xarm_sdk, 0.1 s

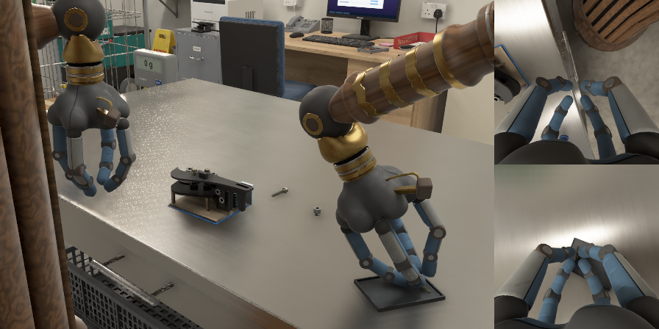R 323 -530 32, -10 -53 -84, 2 84 -54, 16, tips 0 -18 179, 18 0 179, 0 18 179, -17 0 179. L 404 15 108, 0 0 -100, -100 3 0, 29, tips 0 24 179, 24 0 179, 0 -24 179, -23 1 179. Base. Camera -404 -375 488, 92 14 -37, 15 -99 1
right.set_servo_cartesian([322.7, -530.5, 32.2, -147.3, -4.5, 175.9])
right.set_gripper_position(71)
right.move_thumb(0.0, -17.8, 178.7)
right.move_index(17.9, -0.1, 178.7)
right.move_middle(0.1, 18.2, 178.5)
right.move_ring(-17.5, -0.1, 178.7)
left.set_servo_cartesian([404.3, 15.3, 108.1, 179.9, 0.1, -91.6])
left.set_gripper_position(124)
left.move_thumb(0.0, 24.1, 179.1)
left.move_index(23.9, 0.4, 178.6)
left.move_middle(0.0, -24.1, 178.9)
left.move_ring(-23.4, 0.5, 179.0)
base.move(0.0, 0.0, 0.0)

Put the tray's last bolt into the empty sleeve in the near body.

right.set_servo_cartesian([322.5, -530.5, 39.2, -147.3, -4.6, 175.9])
right.set_gripper_position(76)
right.move_thumb(0.0, -18.8, 178.7)
right.move_index(18.9, -0.1, 178.7)
right.move_middle(0.2, 19.2, 178.5)
right.move_ring(-18.5, -0.1, 178.7)
left.set_servo_cartesian([404.2, 15.5, 108.2, 179.9, 0.1, -91.6])
left.set_gripper_position(123)
left.move_thumb(0.0, 24.0, 179.2)
left.move_index(24.3, 0.3, 178.8)
left.move_middle(0.0, -23.9, 179.2)
left.move_ring(-23.8, 0.4, 179.2)
base.move(-0.1, 0.0, 0.0)
